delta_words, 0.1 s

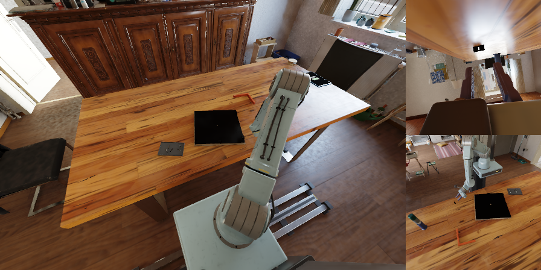R 434 685 607, 70 58 42, -51 0 86, 33. Base. Camera 738, 0 77 64, 100 0 0

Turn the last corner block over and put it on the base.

R right 13 down 11 away 9
